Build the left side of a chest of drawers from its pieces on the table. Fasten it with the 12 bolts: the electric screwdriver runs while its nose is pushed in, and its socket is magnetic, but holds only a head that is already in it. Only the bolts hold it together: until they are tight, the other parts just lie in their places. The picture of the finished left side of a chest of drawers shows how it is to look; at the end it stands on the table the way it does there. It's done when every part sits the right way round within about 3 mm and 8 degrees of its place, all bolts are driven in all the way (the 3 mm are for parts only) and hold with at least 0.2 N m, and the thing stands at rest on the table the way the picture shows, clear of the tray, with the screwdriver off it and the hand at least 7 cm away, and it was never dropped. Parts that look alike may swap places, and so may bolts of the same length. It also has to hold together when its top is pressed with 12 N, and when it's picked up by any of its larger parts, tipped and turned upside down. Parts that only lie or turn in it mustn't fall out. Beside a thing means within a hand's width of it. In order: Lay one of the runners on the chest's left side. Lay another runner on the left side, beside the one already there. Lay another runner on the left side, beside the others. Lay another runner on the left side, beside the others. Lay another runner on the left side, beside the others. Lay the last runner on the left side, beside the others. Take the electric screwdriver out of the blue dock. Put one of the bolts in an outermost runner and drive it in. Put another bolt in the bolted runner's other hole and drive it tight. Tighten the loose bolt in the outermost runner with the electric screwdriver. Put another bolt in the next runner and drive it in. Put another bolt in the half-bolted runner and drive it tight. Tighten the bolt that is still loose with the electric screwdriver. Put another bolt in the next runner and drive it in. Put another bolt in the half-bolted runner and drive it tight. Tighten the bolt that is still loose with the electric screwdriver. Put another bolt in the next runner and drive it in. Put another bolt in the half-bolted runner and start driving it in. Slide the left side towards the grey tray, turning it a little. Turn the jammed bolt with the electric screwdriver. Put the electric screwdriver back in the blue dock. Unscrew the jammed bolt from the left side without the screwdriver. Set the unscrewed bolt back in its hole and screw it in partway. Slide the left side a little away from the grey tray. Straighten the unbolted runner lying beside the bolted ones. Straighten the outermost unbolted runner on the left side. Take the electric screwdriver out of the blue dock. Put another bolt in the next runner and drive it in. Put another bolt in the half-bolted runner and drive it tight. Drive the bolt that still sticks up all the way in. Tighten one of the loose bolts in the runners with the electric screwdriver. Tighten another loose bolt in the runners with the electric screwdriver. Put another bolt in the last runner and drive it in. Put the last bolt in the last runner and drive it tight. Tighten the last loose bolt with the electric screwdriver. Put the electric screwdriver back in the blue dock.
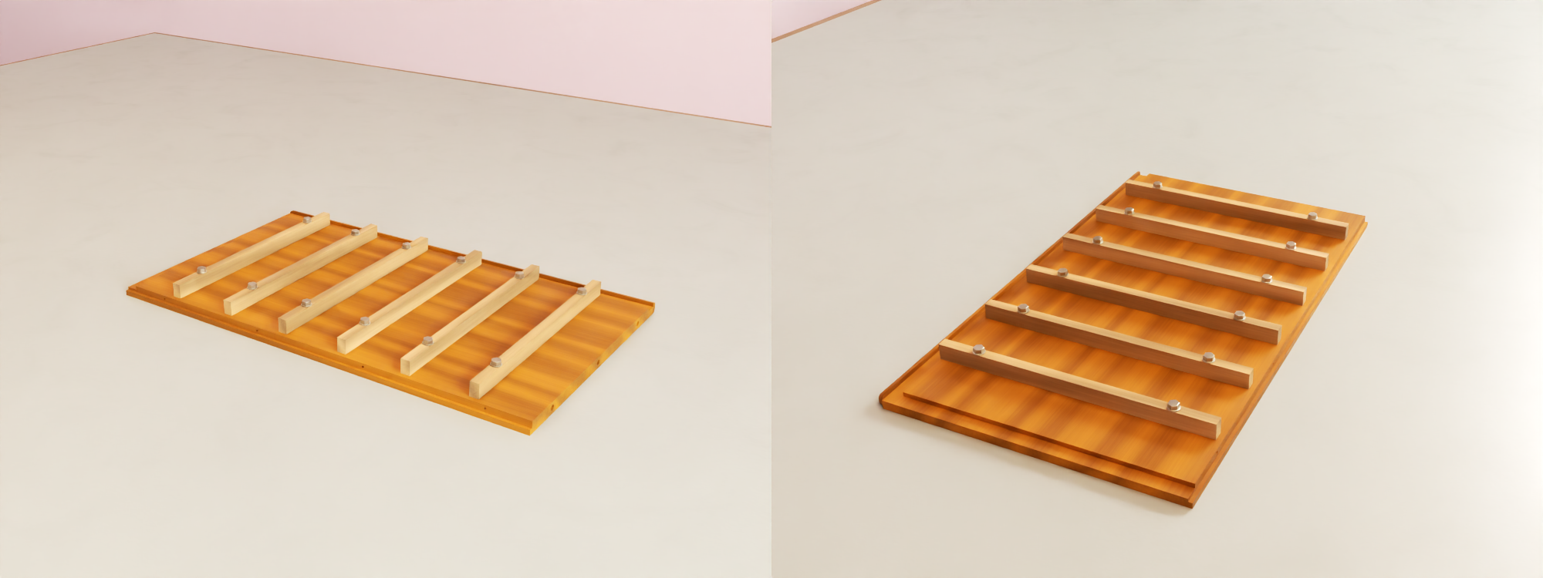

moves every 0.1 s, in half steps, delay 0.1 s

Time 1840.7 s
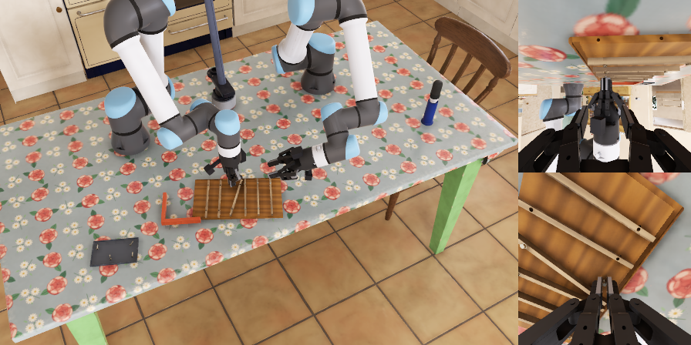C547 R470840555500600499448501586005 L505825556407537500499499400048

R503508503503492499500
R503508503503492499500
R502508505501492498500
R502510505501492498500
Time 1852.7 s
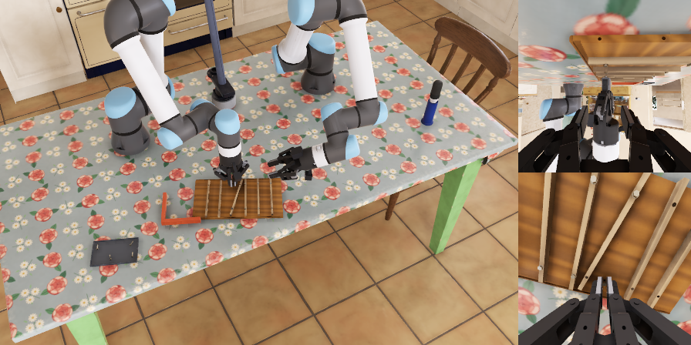C547 R471840554500600499405500470005 L505825556407537500499499400048

hold
hold
hold
hold
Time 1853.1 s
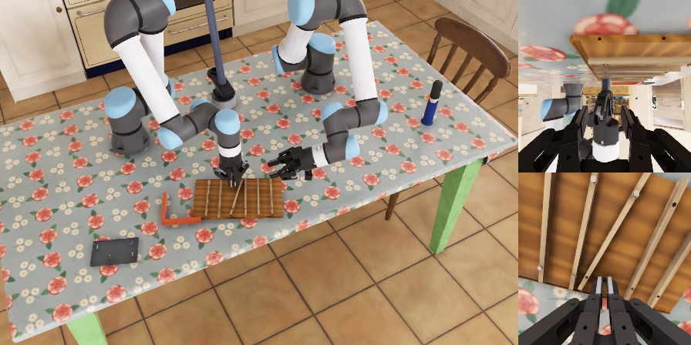C547 R471840554500600499405500470005 L505825556407537500499499400048

hold
hold
hold
hold
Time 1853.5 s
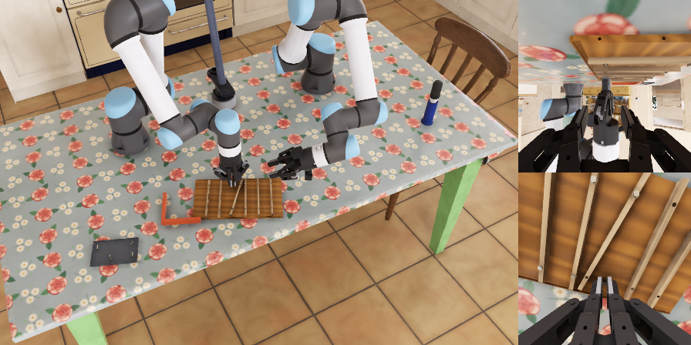C547 R471840554500600499405500470005 L505825556407537500499499400048

hold
hold
hold
hold
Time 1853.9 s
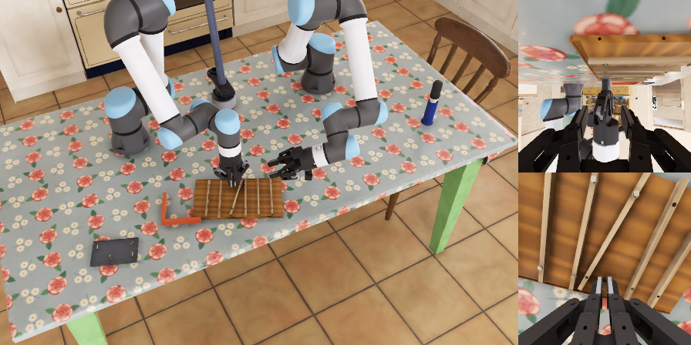C547 R471840554500600499405500470005 L505825556407537500499499400048

hold
hold
hold
hold
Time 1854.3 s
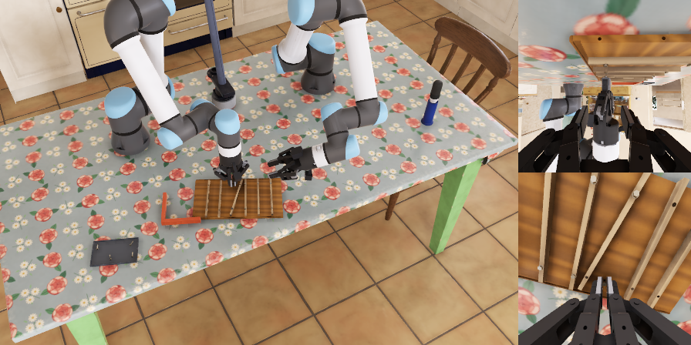C547 R471840554500600499405500470005 L505825556407537500499499400048

hold
hold
hold
hold
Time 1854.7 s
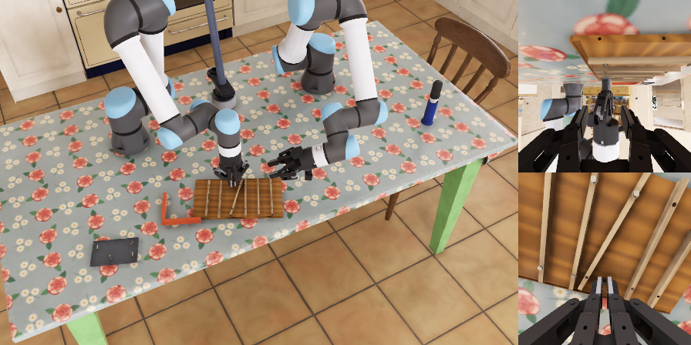C547 R471840554500600499405500470005 L505825556407537500499499400048

hold
hold
hold
hold
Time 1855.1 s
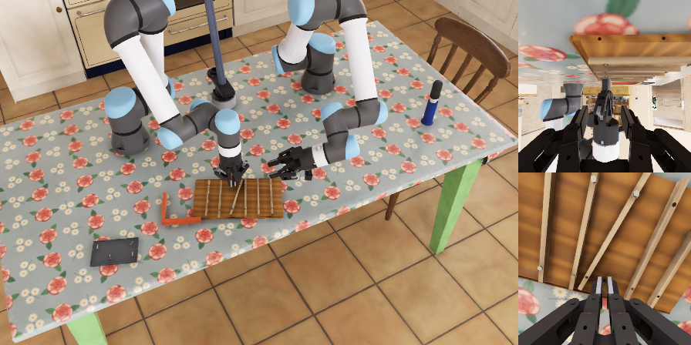C547 R471840554500600499405500470005 L505825556407537500499499400048

hold
hold
hold
hold
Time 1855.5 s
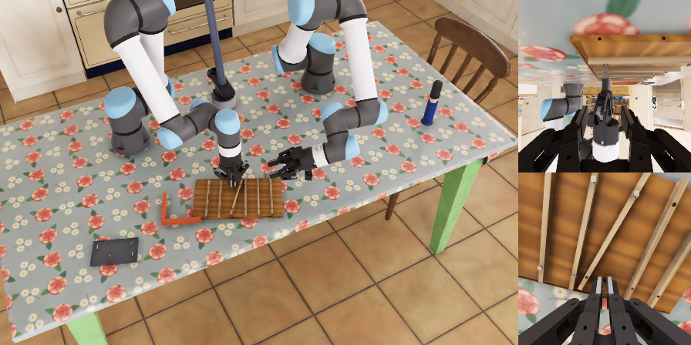C547 R471840554500600499405500470005 L505825556407537500499499400048

hold
hold
hold
hold
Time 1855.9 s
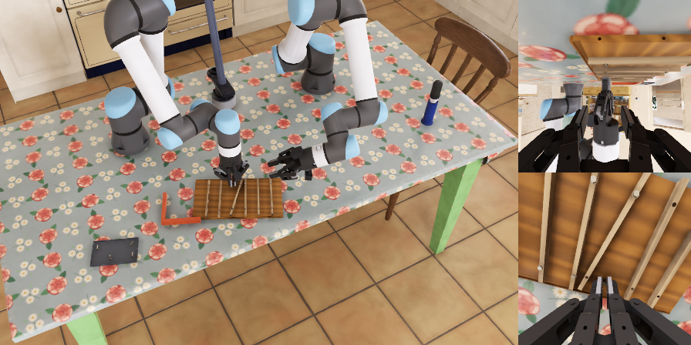C547 R471840554500600499405500470005 L505825556407537500499499400048

hold
hold
hold
hold
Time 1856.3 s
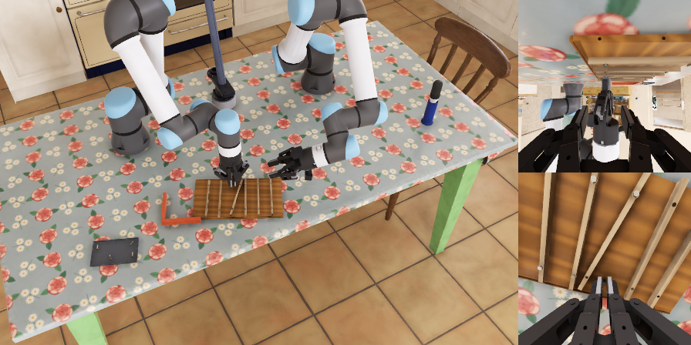C547 R471840554500600499405500470005 L505825556407537500499499400048

hold
hold
hold
hold
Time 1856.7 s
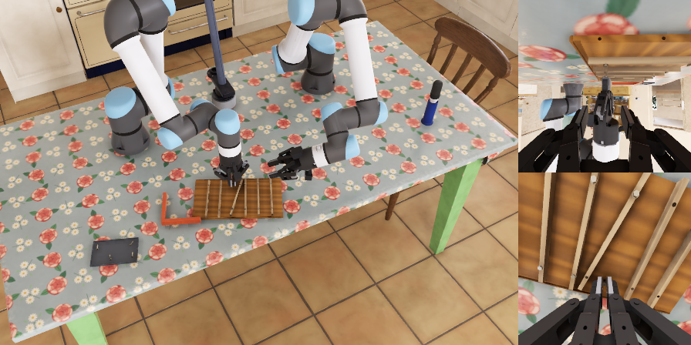C547 R471840554500600499405500470005 L505825556407537500499499400048

hold
hold
hold
hold
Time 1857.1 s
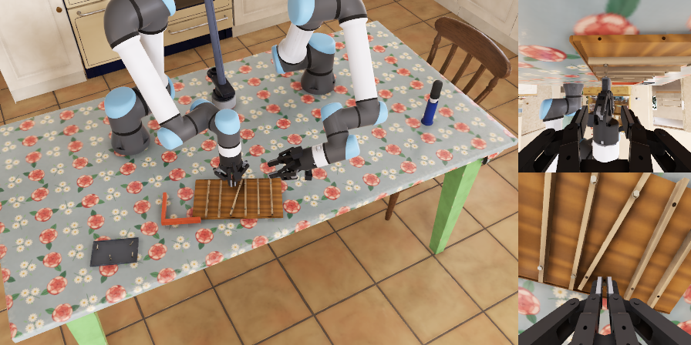C547 R471840554500600499405500470005 L505825556407537500499499400048

hold
hold
hold
hold
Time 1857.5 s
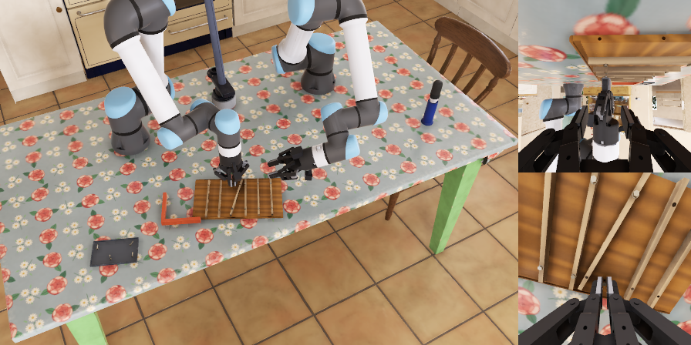C547 R471840554500600499405500470005 L505825556407537500499499400048

R499506506
hold
R498506505502500501514
R498506504502500501506
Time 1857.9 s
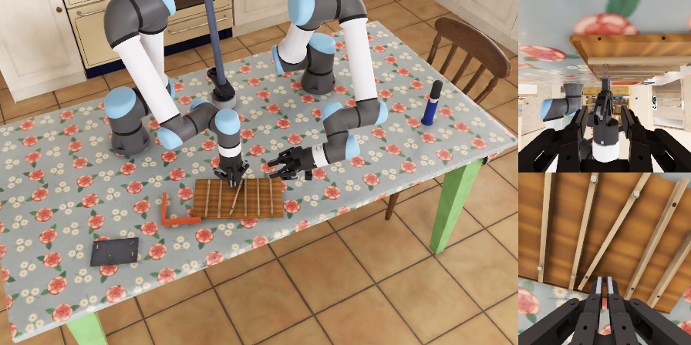C547 R471840555500600499405500470007 L505825556407537500499499400048

hold
R500502500
hold
hold
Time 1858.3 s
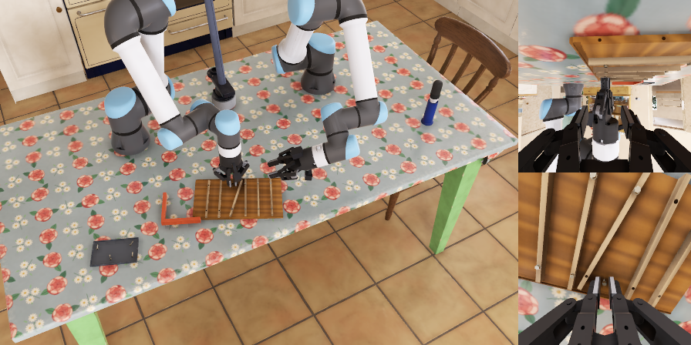C547 R470841555500600500405500470012 L505825556407537500499499400048

hold
R500500500500528500500
R500500500500572500500
R500500500500600500500
R500500500500608500500
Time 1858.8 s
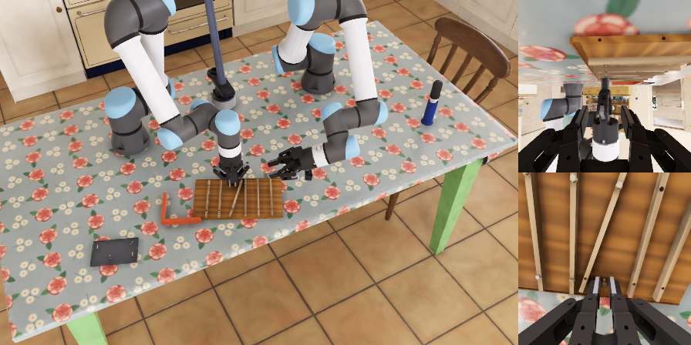C547 R470841555500600500400500496012 L505825556407537500499499400048

R500500500500608500500
R500500500500608500500
R500500500500610500500
R500500500500608500500
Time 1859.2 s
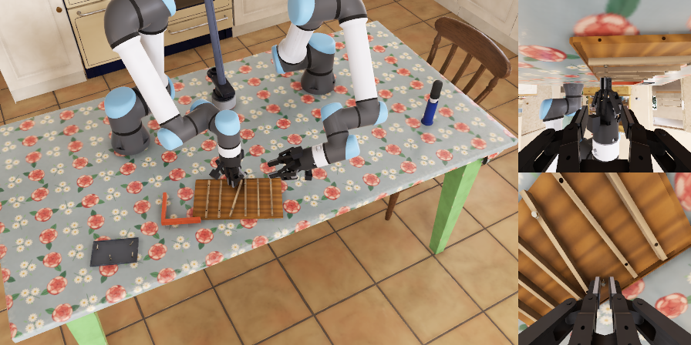C547 R470841555501600500429500570012 L505825556407537500499499400048

R500500500500606500500
R500500500500608500500
R500500500500608500500
R500500500500608500500
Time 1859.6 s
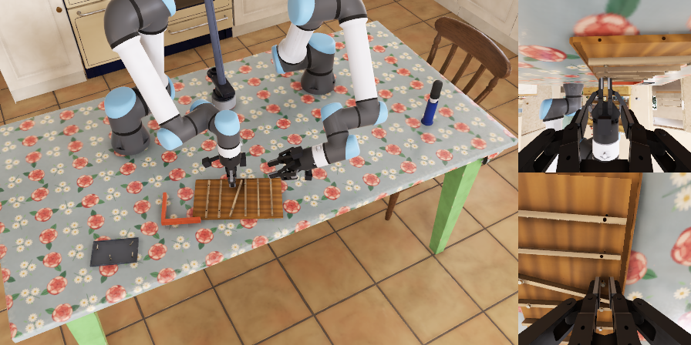C547 R471841555501600500504500600012 L505825556407537500499499400048

R500500500500608500500
R500500500500608500500
R500500500500608500500
R500500500500608500500
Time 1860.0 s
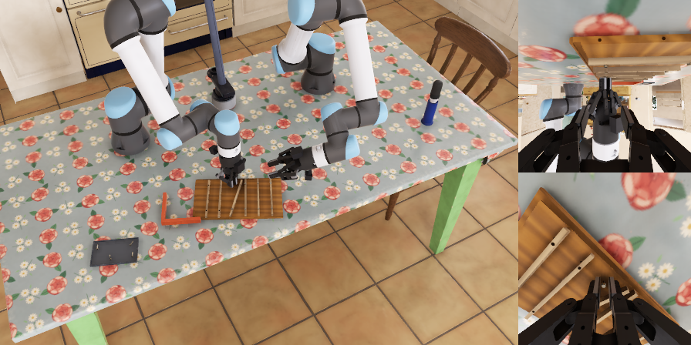C547 R471841555501600499576500565012 L505825556407537500499499400048

R499500502500608500500
R499500502500608500500
R500500500500608500500
R500500500500610500500
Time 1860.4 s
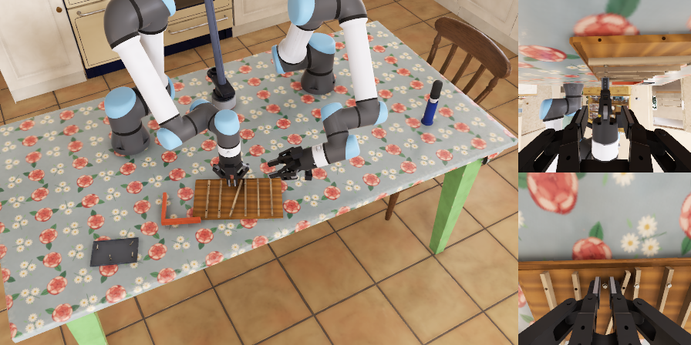C547 R470841555500600499599499489012 L505825556407537500499499400048

R500500500500608500500
R500500500500608500500
R500500500500608500500
R500500500500608500500
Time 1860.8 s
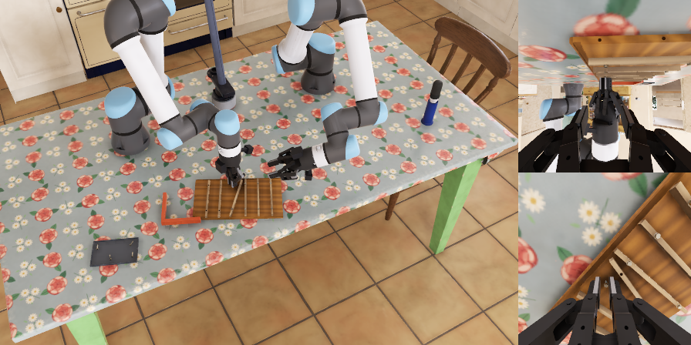C547 R470841555500600499558499419012 L505825556407537500499499400048

R500500500500608500500
R500500500500606500500
R500500500498578499500
R500500500498536499500
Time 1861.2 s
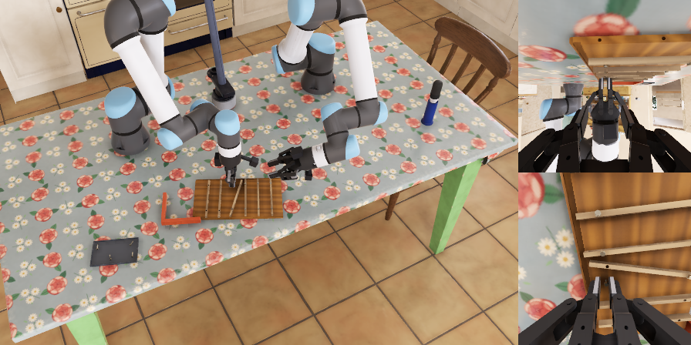C547 R470841555500600500481500402012 L505825556407537500499499400048

R500500500500508500500
hold
hold
hold
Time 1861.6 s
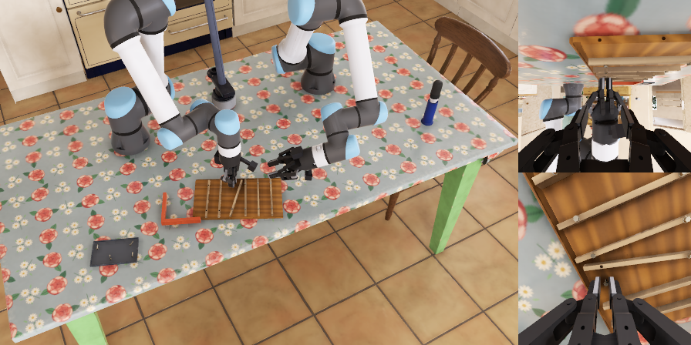C547 R470841555500600499465499406012 L505825556407537500499499400048

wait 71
R501500498
R500498496
R500498496
hold
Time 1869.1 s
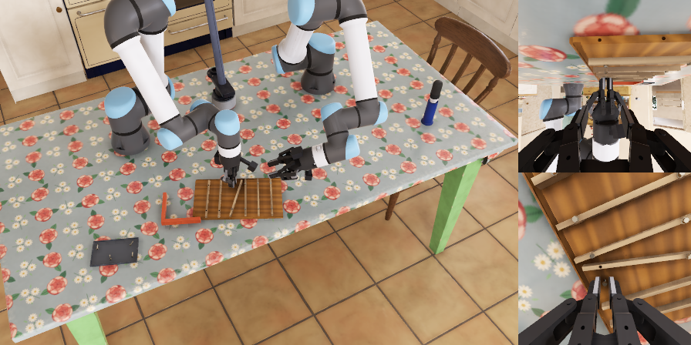C547 R470840555500600499465499406012 L505825556407537500499499400048

hold
R500500500500500500488
hold
hold
hold
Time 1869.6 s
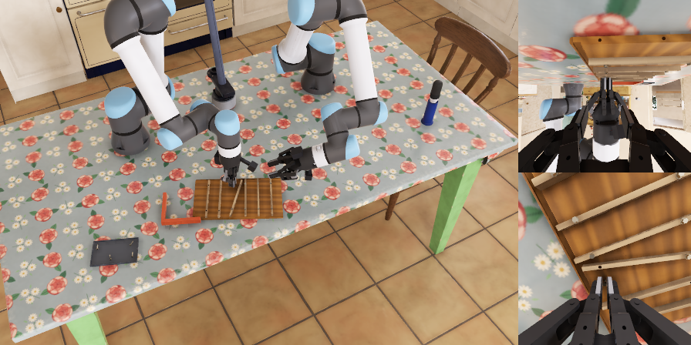C547 R470840554500600499465500406006 L505825556407537500499499400048

hold
hold
hold
hold
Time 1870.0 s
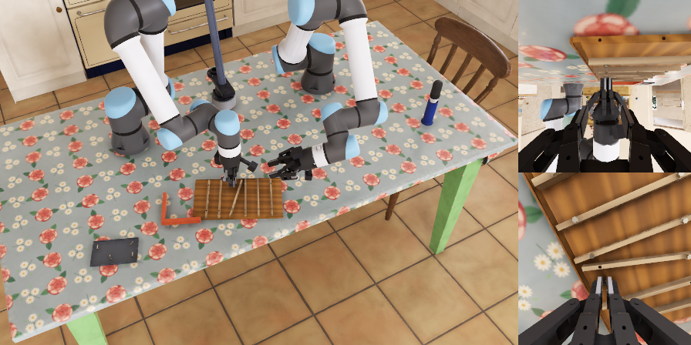C547 R470840554500600500465500406006 L505825556407537500499499400048

hold
hold
hold
hold
hold
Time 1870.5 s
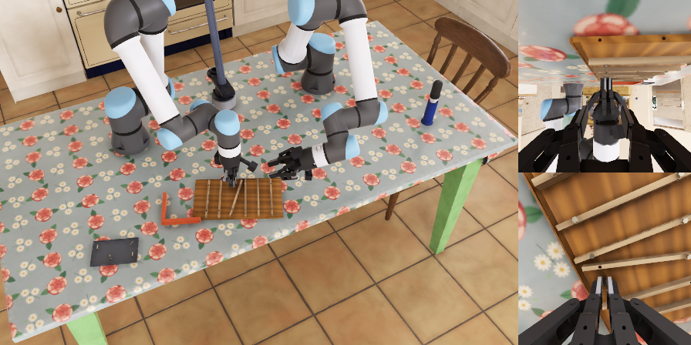C547 R470840554500600500465500406006 L505825556407537500499499400048

R500500500500496500500
R500500500500486500500
R500500500500478500500
R500500500500474500500
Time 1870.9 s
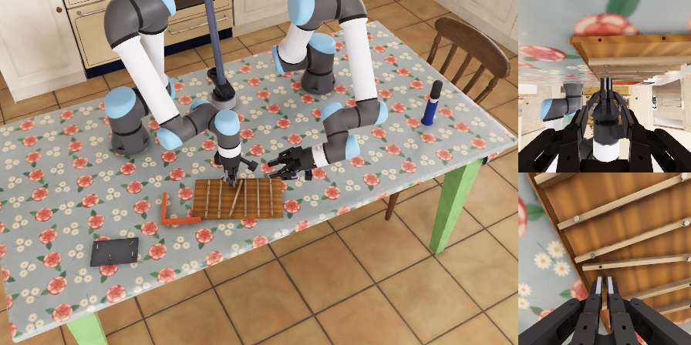C547 R470840554500600500470500405006 L505825556407537500499499400048

R501502498500472500500
R500502500500472500500
R500502500500474500500
R500502500500474500500
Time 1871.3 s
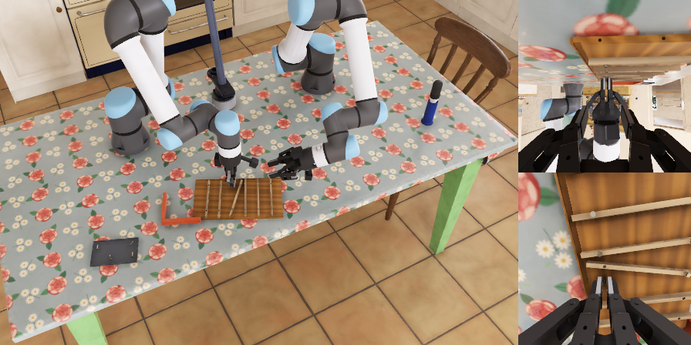C547 R470840554500600500490500400006 L505825556407537500499499400048

R500502500500472500500
R502502501500472500500
R502502501500474500500
R500502500501474498500
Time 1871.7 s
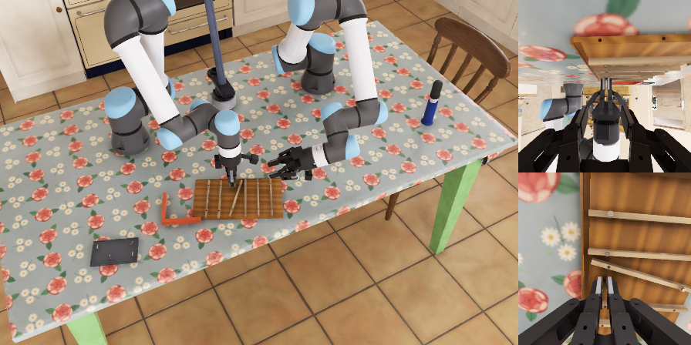C547 R470840554500600499511499401006 L505825556407537500499499400048

R500502500501472498500
R500502500500472500500
R502502501500474500500
R502502501500474500500
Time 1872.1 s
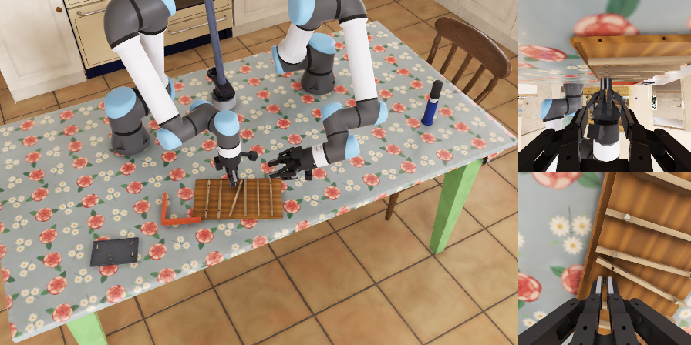C547 R470840554500600500531500405006 L505825556407537500499499400048

R502502501500472500500
R500502500500472500500
R500502500500472500500
R500502500500472500500
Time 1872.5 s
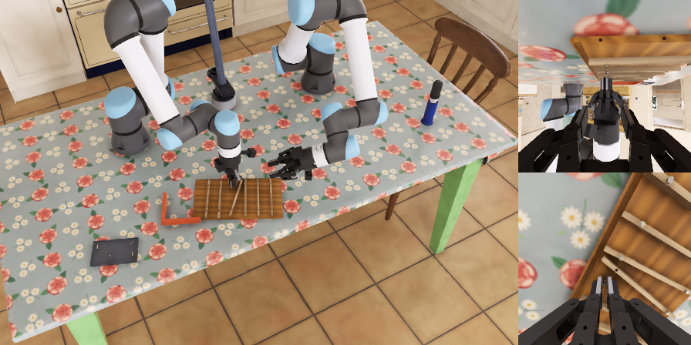C547 R470840554500600500550499413006 L505825556407537500499499400048

R500502500500474500500
R500502500500474500500
R502502501500472500500
R502502501500472500500
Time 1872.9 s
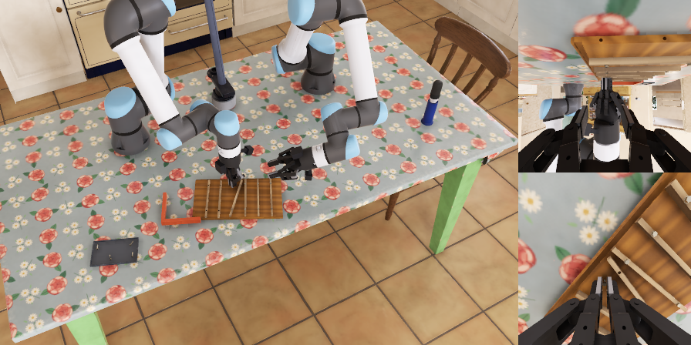C547 R470840554500600500567499426006 L505825556407537500499499400048

R502502501500472500500
R502502501500474500500
R501500503498474499500
R499500502498472499500
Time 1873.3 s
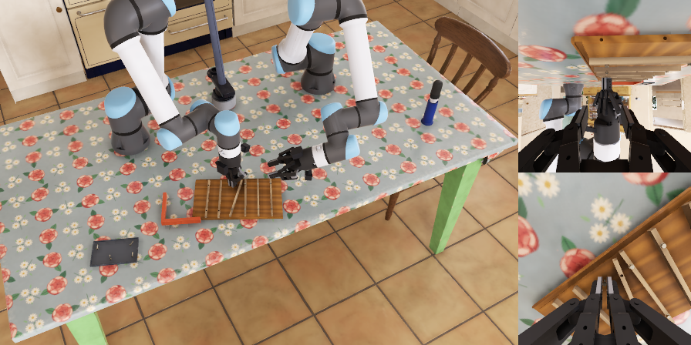C547 R471840554500600500581500441006 L505825556407537500499499400048

R500500500500472500500
R500500500500474500500
R500500500500476500500
hold
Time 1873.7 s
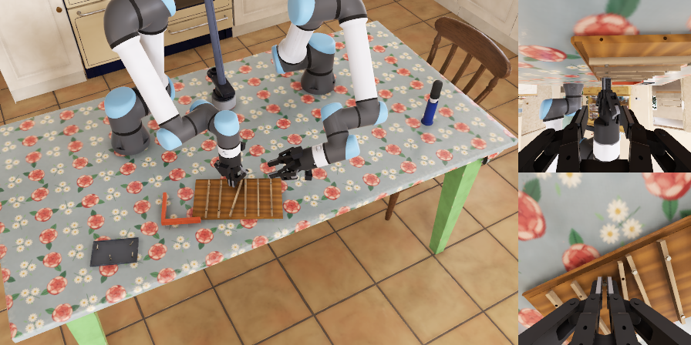C547 R471840554501600500591499459006 L505825556407537500499499400048

hold
hold
hold
hold
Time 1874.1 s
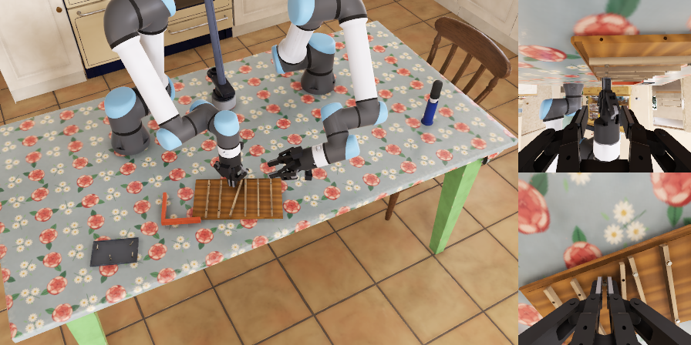C547 R471840554501600500594499465006 L505825556407537500499499400048

hold
R500500500499480502500
R500502500499452502500
R500502500500436500500
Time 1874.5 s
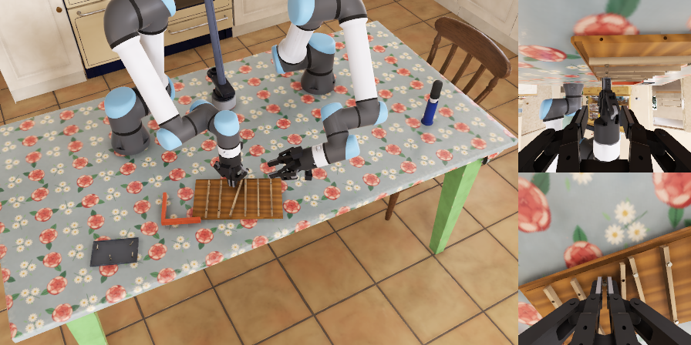C547 R471840554501600500595499470006 L505825556407537500499499400048

R500502500500430500500
R500502500500428500500
R499502502498430499500
R497502501498430499500
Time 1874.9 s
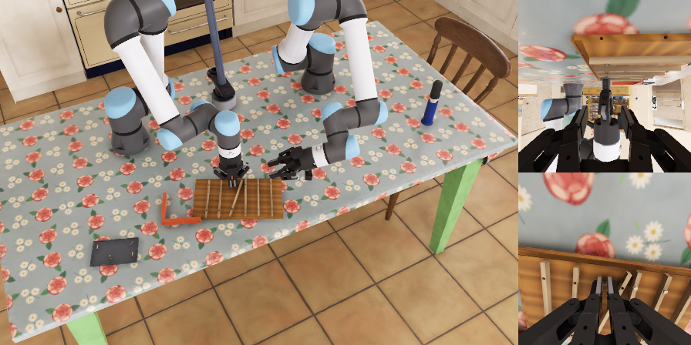C547 R471840554501600500598499521006 L505825556407537500499499400048

R497502501500430500500
R498502499499430502500
R498502499499430502500
R498502499500430500500
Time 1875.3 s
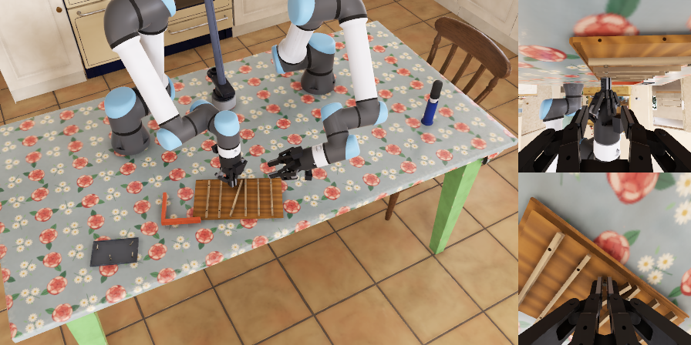C547 R471840555501600500574499568006 L505825556407537500499499400048

R498502499500430500500
R498502499498430499500
R498502499498430499500
R498502499498430499500
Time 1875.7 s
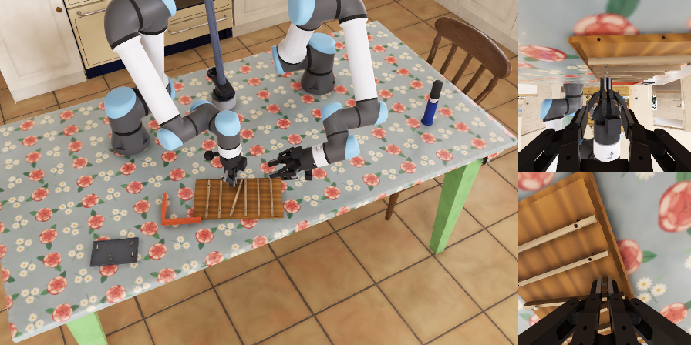C547 R471840555501600500528500596006 L505825556407537500499499400048

R498502499500430500500
R498502499500430500500
R498502499500430500500
R500502500498430499500
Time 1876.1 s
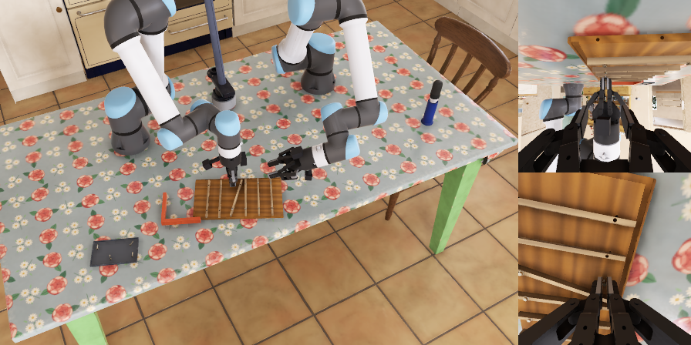C547 R471840555501600500475500597006 L505825556407537500499499400048

R501502498498430499500
R501500498500430500500
R501500498500430500500
R501500498500430500500
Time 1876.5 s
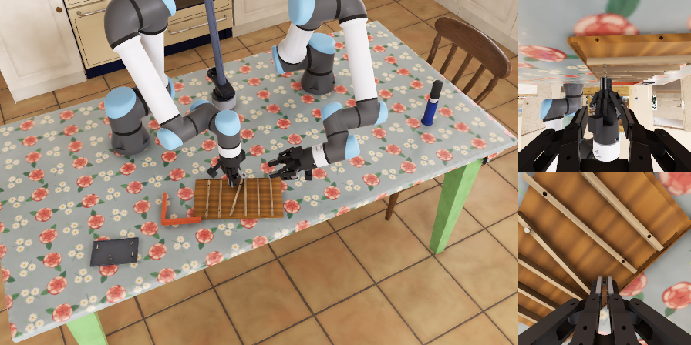C547 R471840555500600500429500571006 L505825556407537500499499400048

R501500498498430499500
R501502498498430499500
R501502498500432500500
R501500498500432500500
